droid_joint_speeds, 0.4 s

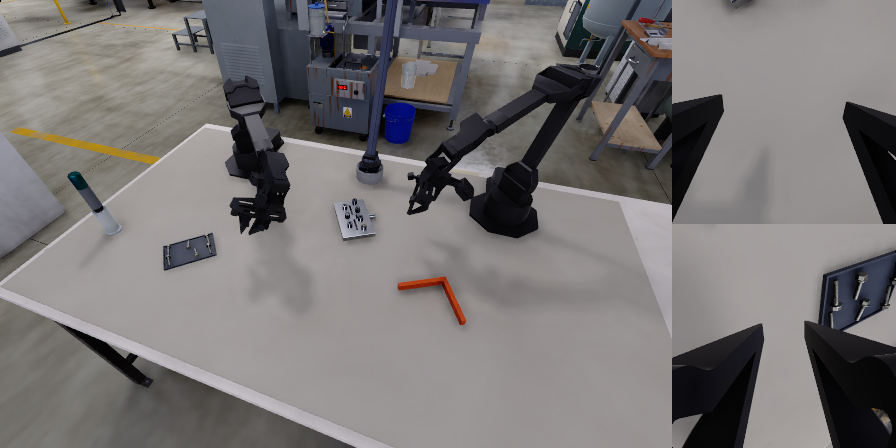R joints 43 35 73 -31 90 9, 462 -238 84, 16 -55 -82, 58 -62 53, 22. L joints 50 -10 125 14 51 -47, 238 192 113, 1 -32 -95, -100 0 -1, 66. Camera 967 231 738, -66 -25 -71, -34 94 -2

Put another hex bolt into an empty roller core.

[-0.42, 0.23, -0.38, 0.25, 0.30, -0.66, 0.66, 0.00, 0.00, 0.00, 0.00, 0.00, 0.00, 0.00]
